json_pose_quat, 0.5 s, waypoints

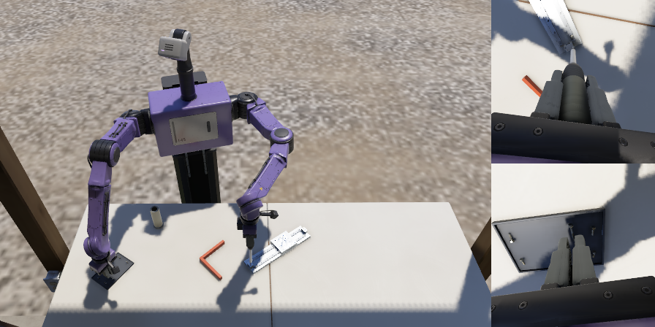R 516 -447 40, -6 -6 -100, 71 -70 0, 8. L 622 117 211, 0 0 -100, 96 -27 0, 29. Base. Camera 1498 -99 1486, -70 16 -70, 24 97 -2
{"right": {"position": [0.516, -0.447, 0.040], "rotation": [0.015, 0.921, 0.387, -0.041], "gripper": 0.008}, "left": {"position": [0.622, 0.117, 0.211], "rotation": [0.000, -0.797, -0.604, -0.001], "gripper": 0.029}, "base": [0.000, 0.000, 0.000]}

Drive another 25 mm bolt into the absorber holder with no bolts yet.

{"right": {"gripper": 0.009}, "left": {"position": [0.622, 0.116, 0.204], "rotation": [0.000, -0.797, -0.603, -0.001], "gripper": 0.000}}
